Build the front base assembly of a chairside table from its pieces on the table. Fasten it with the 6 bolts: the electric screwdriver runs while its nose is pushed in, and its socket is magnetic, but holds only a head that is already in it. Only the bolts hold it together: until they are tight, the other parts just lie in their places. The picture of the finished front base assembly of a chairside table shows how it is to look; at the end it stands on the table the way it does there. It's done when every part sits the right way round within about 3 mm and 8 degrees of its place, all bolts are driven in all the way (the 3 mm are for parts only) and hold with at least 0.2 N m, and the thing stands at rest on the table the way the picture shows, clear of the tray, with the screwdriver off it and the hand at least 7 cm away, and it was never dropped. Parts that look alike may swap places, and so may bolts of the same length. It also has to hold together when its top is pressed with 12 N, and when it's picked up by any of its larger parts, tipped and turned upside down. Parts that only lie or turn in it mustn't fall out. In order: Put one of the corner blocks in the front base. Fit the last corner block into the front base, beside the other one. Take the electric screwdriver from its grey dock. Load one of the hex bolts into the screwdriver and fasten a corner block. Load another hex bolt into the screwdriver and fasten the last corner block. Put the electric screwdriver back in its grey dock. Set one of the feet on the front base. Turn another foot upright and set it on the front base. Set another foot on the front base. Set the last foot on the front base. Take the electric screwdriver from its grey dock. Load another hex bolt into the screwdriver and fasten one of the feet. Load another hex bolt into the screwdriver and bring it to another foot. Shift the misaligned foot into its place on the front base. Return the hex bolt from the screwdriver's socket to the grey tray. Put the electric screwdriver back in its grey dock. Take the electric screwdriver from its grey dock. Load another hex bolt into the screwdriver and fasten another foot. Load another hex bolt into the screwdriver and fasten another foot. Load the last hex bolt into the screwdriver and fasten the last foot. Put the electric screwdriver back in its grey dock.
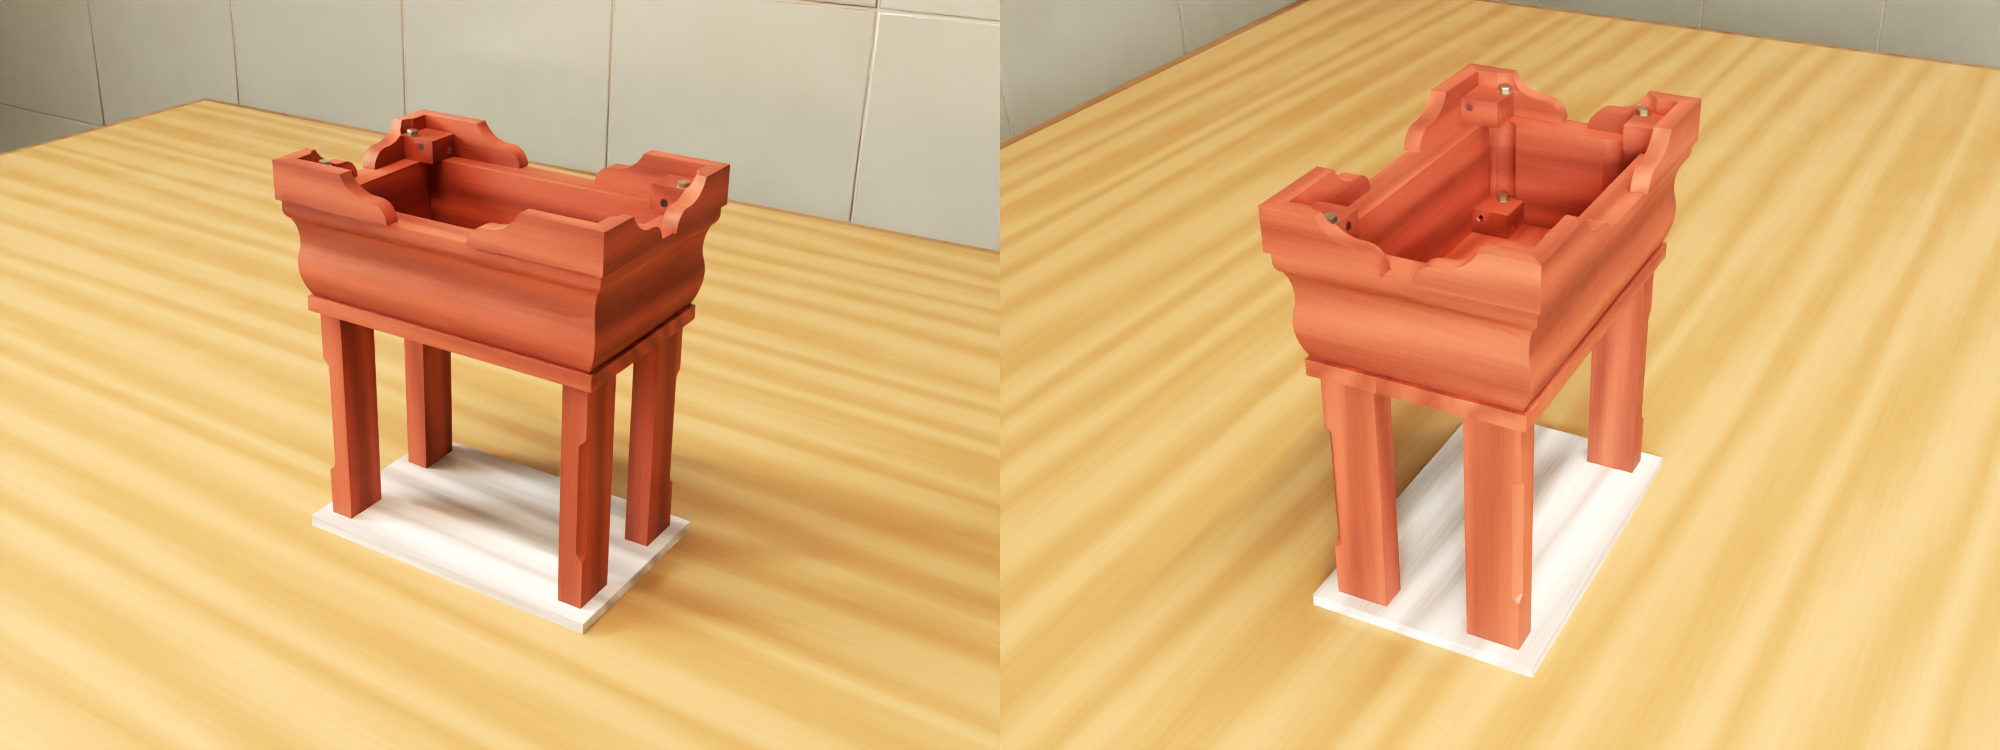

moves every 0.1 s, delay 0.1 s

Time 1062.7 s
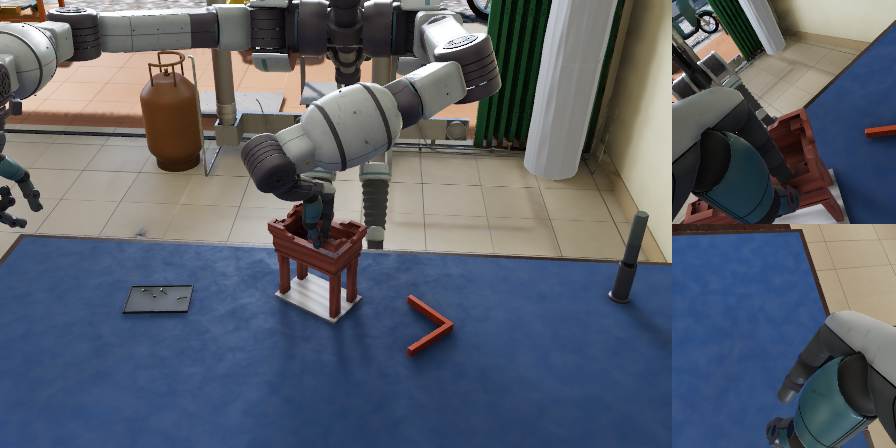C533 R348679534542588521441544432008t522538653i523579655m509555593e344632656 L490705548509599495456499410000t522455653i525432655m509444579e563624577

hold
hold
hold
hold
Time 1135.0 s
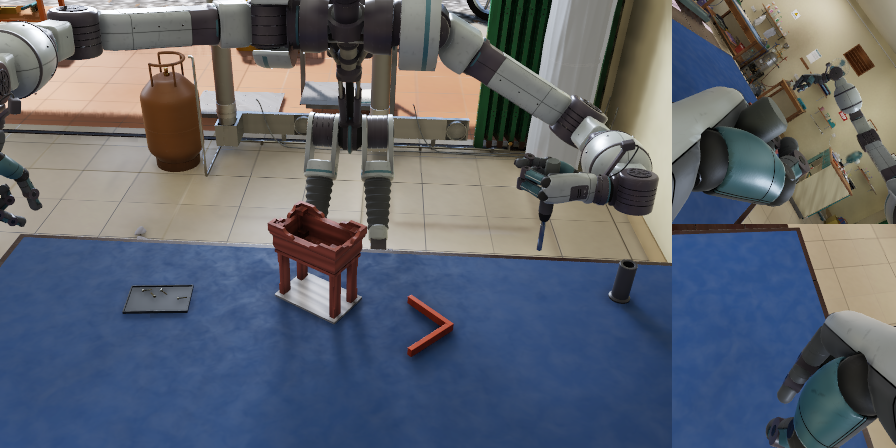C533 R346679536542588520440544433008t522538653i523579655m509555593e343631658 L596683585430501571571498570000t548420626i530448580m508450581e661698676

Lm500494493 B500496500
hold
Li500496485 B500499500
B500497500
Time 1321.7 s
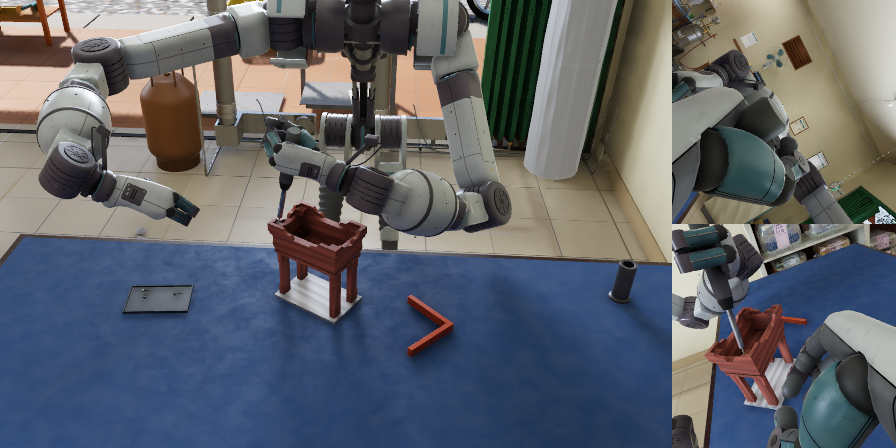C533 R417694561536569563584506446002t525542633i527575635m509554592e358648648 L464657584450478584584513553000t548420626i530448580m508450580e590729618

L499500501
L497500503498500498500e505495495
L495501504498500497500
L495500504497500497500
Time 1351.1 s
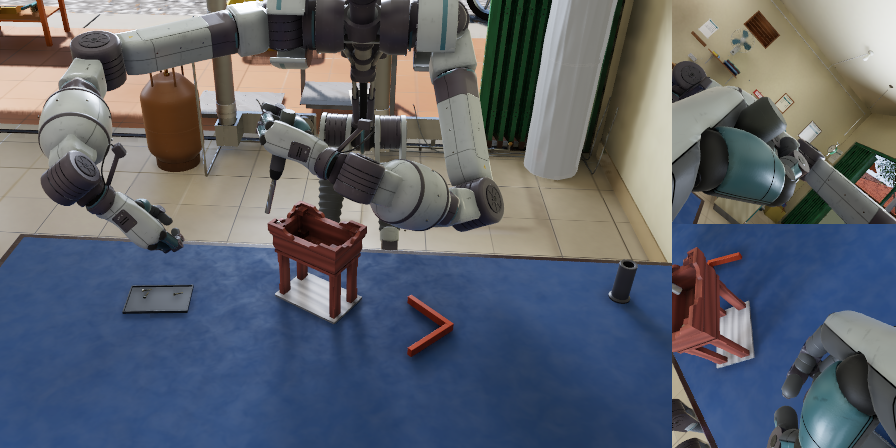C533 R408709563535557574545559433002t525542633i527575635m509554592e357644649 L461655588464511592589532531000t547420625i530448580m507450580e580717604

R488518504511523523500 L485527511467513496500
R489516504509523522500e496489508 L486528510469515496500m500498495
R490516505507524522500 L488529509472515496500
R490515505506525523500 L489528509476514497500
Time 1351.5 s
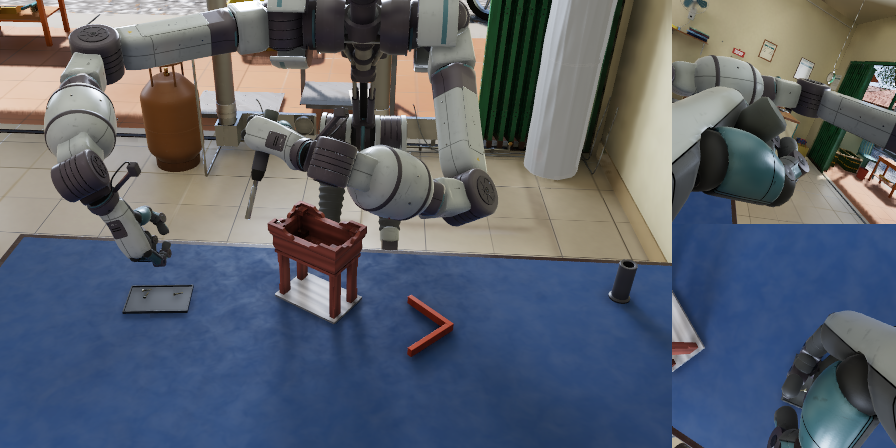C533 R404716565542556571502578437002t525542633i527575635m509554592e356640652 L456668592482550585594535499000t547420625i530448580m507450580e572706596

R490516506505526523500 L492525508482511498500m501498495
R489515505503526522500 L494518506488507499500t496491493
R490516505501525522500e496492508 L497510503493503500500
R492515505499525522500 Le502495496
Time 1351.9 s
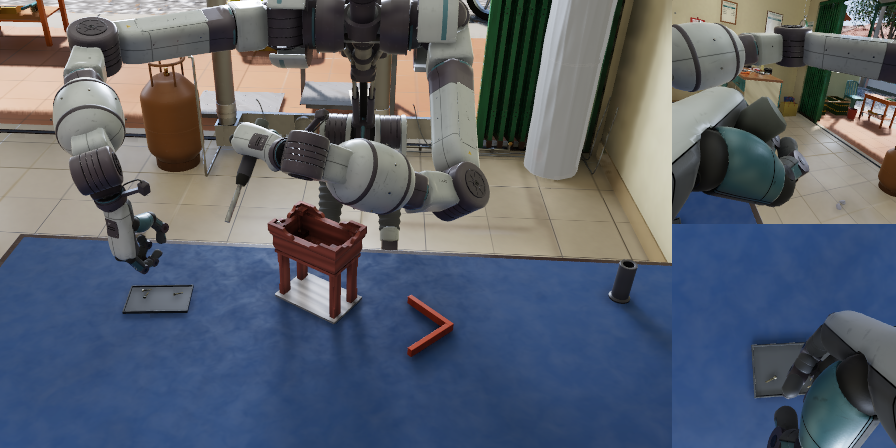C533 R399723566548566558457575451002t525542633i527575635m509554592e354638656 L454678594494567574593531479000t547420625i530448580m508450581e567704594

R493514506498526522500
R492512506496526522500 L501497499499500500500
R492517508495526521500
R491517507492526521500 Li501496489
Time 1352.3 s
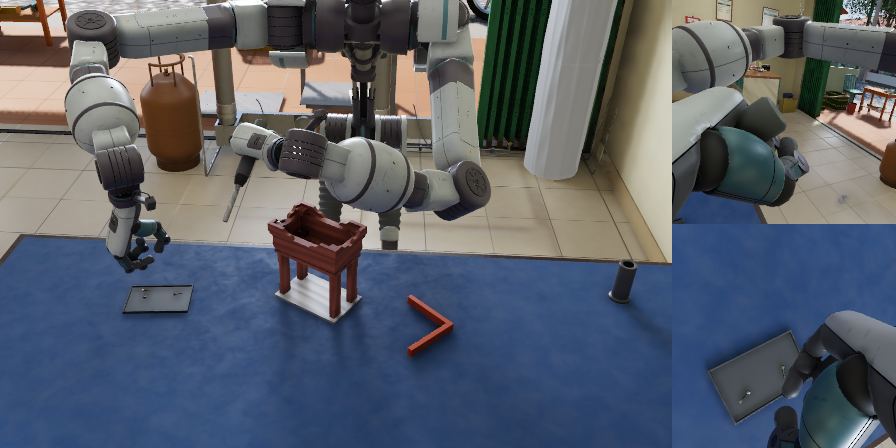C533 R396730568544581539422556472002t525542633i527575635m509554593e353636658 L454679594494568573593531479000t547420625i530448580m508450581e568703593

R491518508491526521500 Lt496491494
R492519508490525521500
R493521507488524520500 Lm500498495
R493523507486524520500
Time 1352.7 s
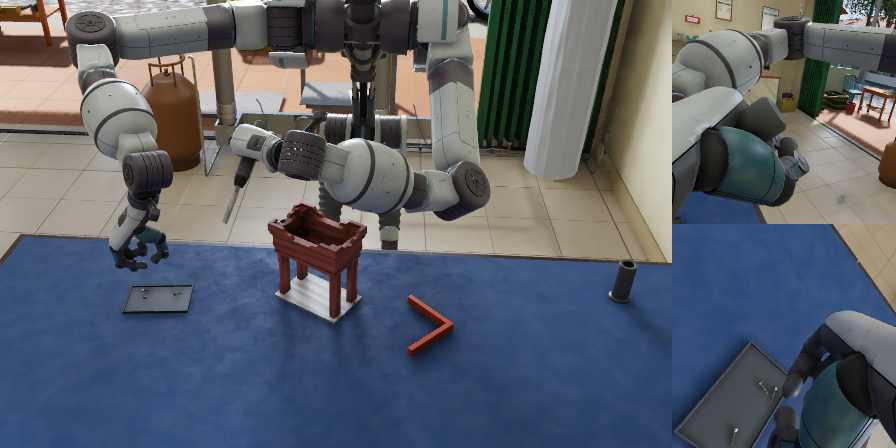C533 R391738570528595514404528499002t525542633i527575635m509554593e353638658 L454679594495568573593531479000t547420626i530448580m508450581e568703593

R492526508485523519500e505509488 L500499500t496491493
R492527507486519517500
R495526506491512511500
R498521502496506505500
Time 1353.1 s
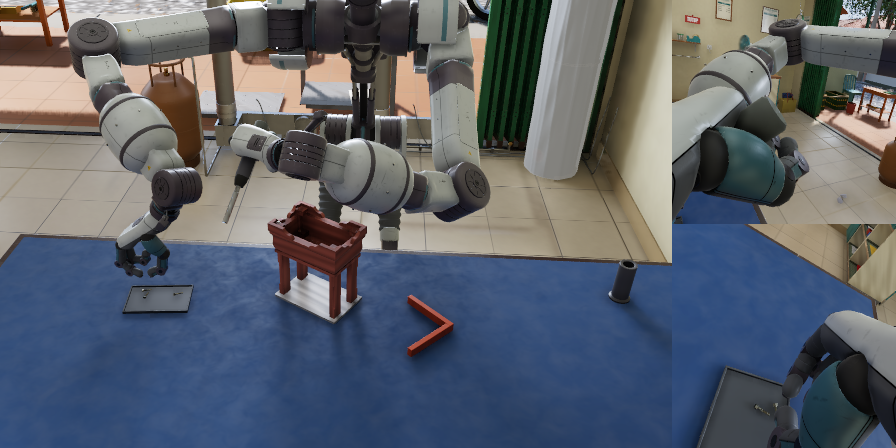C533 R387749572504599490403507524002t525542633i527575635m509554593e355643654 L454679594495568573593531479000t547420626i530448580m508450581e568703593

R499513501 Lm499498495
hold
hold
hold
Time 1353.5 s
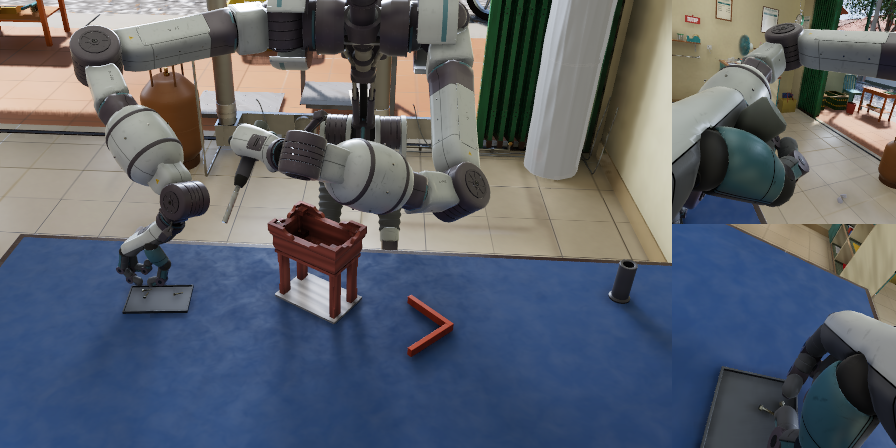C533 R387753572502599488404505527002t525542633i527575635m509554593e356644652 L454679594494568573593531479000t547420626i530448580m507450580e568703593

hold
Lm500498496
hold
hold
Lm501498495
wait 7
Lt497491493m500499495
hold
hold
hold
hold
Lt496491493
hold
hold
Lm499498495
hold
hold
hold
Lm500498495
hold
hold
hold
hold
R500502500 Lm501498495
R500507497500500501500
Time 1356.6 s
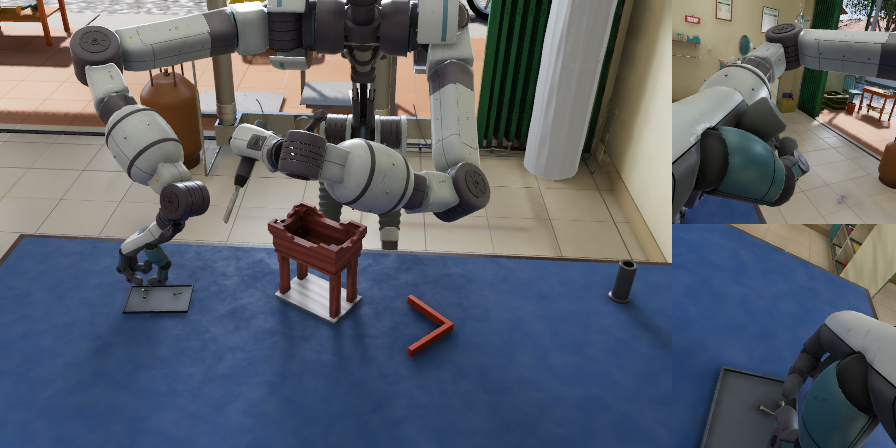C533 R387753572502599488404505527002t525542633i527575635m509554593e356644652 L454679594494568573593531479000t548420625i530448580m507450580e568703593

R500512495501501501500
R500513495502501501500 Lt496491494
R500511497501501501500
R500508499e505501493
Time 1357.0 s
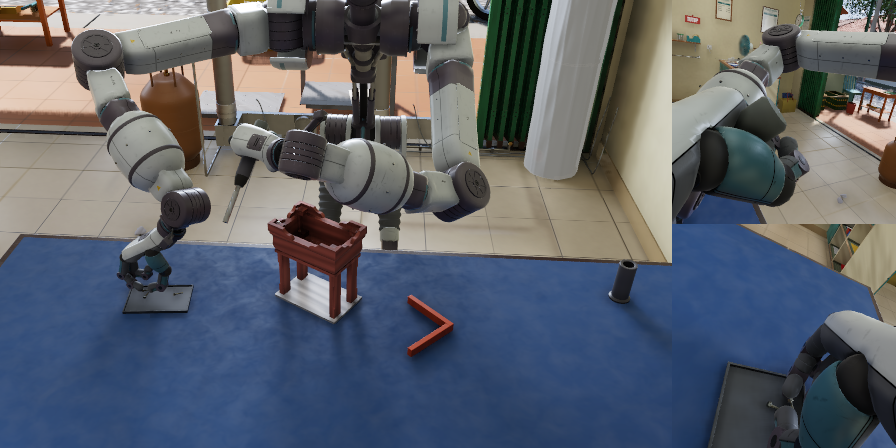C533 R387758570501599490404503528002t525542633i527575635m509554593e358646648 L454679594495568573593531479000t548420626i530448580m508450581e568703593

R501505500
R503502499
R505503500 Lm500498495
R506501498i499500501
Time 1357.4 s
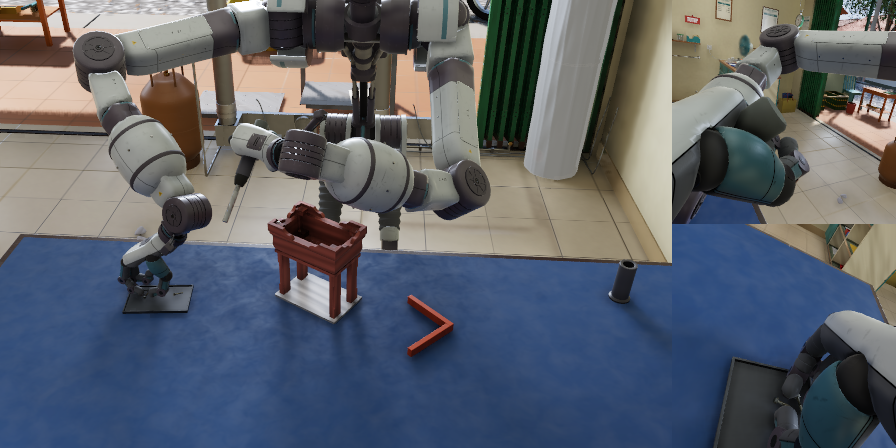C533 R387760570500599490404503528002t525542633i527575635m509554593e359646647 L454679594495568573593531479000t548420626i530448580m508450581e568703593

R507501498 Li502495490
R505502499
R503504500
R501506500
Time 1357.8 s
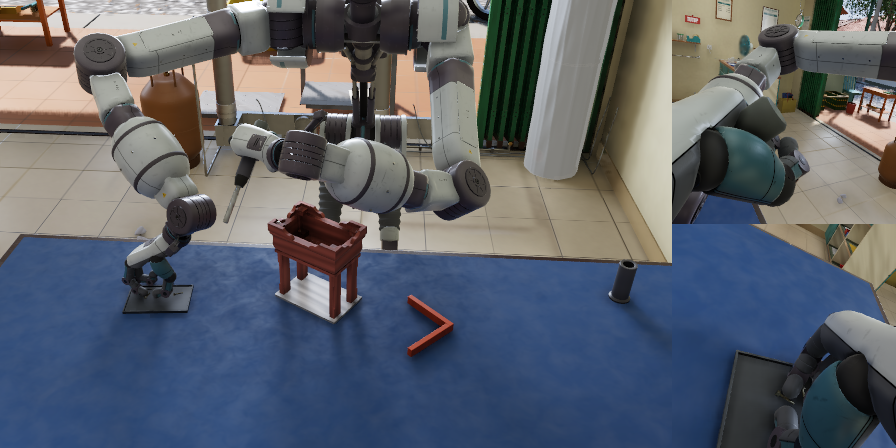C533 R389760569500599489404503528001t525542633i527574635m509554593e360647645 L454679594495568573593531479000t548420626i530448580m508450581e568702593

R501507500i500501501 Lm499498495
hold
Rt500504499i500497500m500500499 Li501495489
Rt500507497i501494498m500499496
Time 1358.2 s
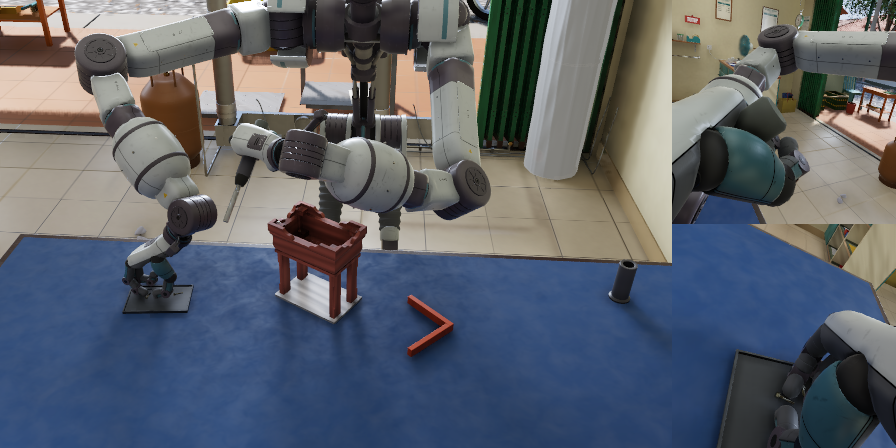C533 R389760569499599489404503529001t525543632i527575634m509554592e360647645 L454678595494568573593531479000t548420626i530448580m507450581e568702593

Rt500509496i501492497
Rt501506498m500500496
Rt500504499i500497500m500500496 Lt496492493m500497496
Ri500497501m500500496
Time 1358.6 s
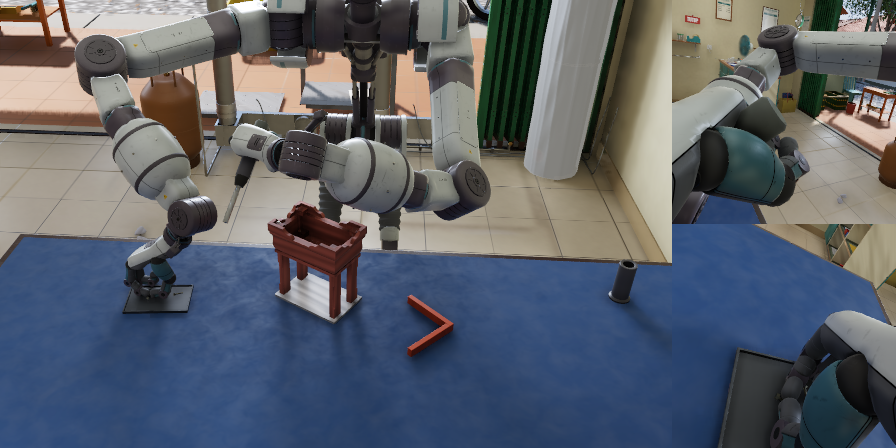C533 R389760569500599489404503528000t525550630i528568631m509554588e360647645 L454679594494568573593531479000t548420626i530448580m507450580e568702593

R500504501501500500500t500504499i500496500m500500496
Ri501495500m500500496
Rt501505498m500500496 Lt496492494
Rm500500497 Lm501498495
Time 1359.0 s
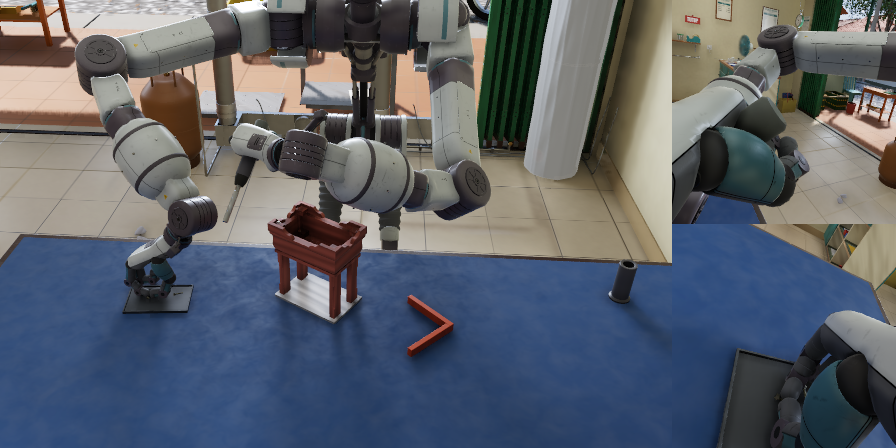C533 R389760569499599490404502529000t525550630i528567632m509554582e360647645 L454678594494568573593531479000t548420625i530447580m507449581e568702593

Ri501495499m500501497
R501503500t500506498 Li501496489
R501501500m500502499 Lm500498495
R501499500i500495498m500501499 Lt496492495
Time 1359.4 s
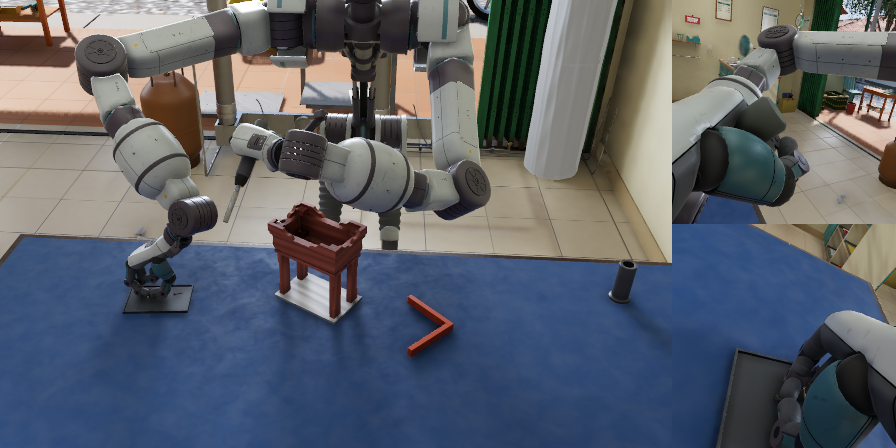C533 R389760569499599490404502529000t525550631i529567633m509555579e360647645 L454678594494568573593531479000t548420625i530448580m508450581e568702593

R500496500t501506498i500494497
R500492500i500493497
R500489499i501493497
R500487499t502507497
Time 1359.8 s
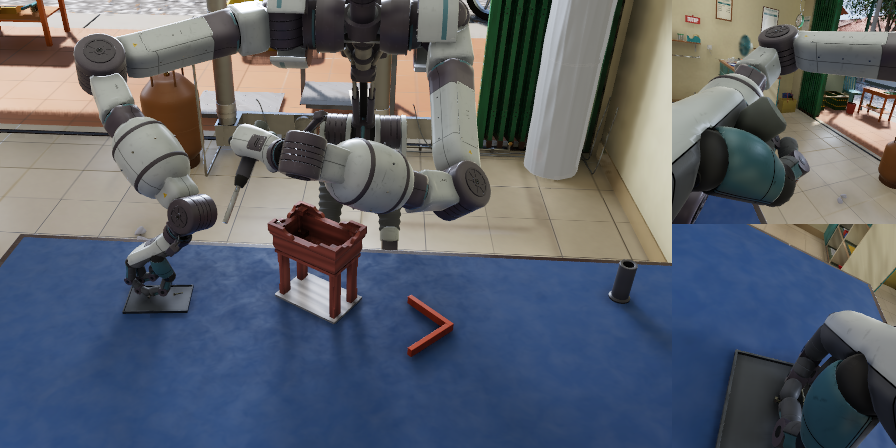C533 R390758569500599490404503528000t524551631i528567634m509556578e359646646 L454679594494568573593531479000t548420626i530448580m508450581e568702593

R500487500i502493496e498492503
R500490500 Lm500499495
R500495500 Li500496489
Ri500492496
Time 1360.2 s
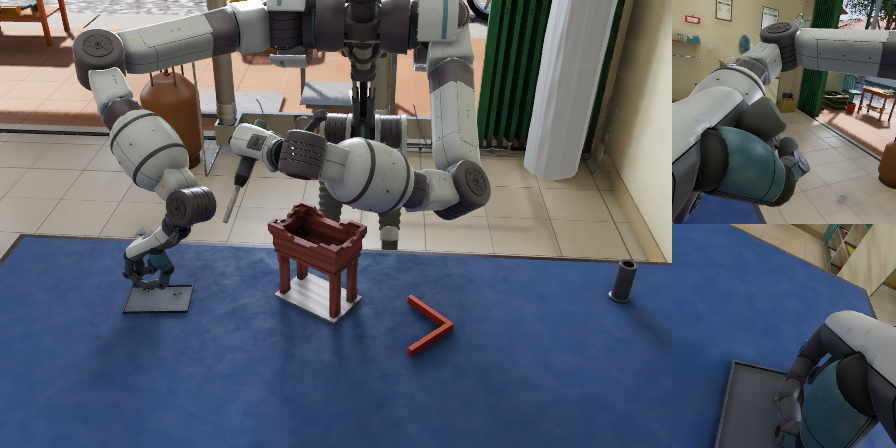C533 R390753569500599490404503528000t525551632i529567634m509556578e359644647 L454678594494568573593531479000t548420626i530448580m508450581e568702593

Ri500492496
hold
Rt502508496 Lm500498495
hold
Li501496489
hold
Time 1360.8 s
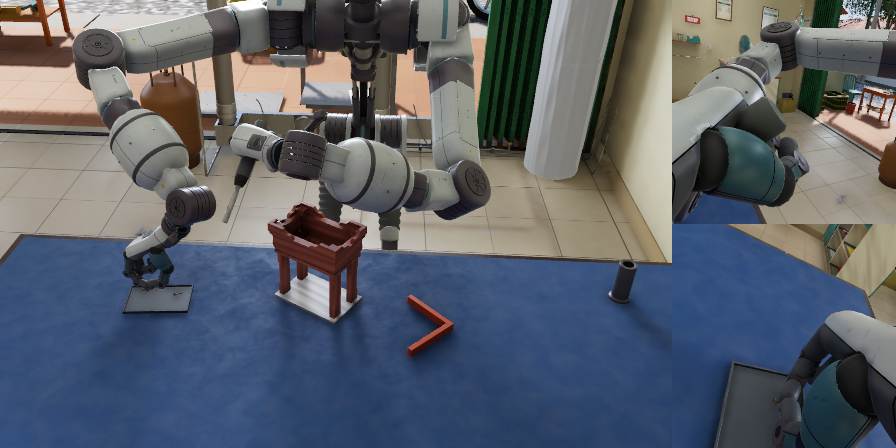C533 R389753569500600490404503529000t524551632i528566635m509556578e359644647 L454679594494568573593531479000t547420626i530448580m508450581e568702593

hold
Lt496491494
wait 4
Ri502491495 Li501496489
hold
hold
hold
Li502496489
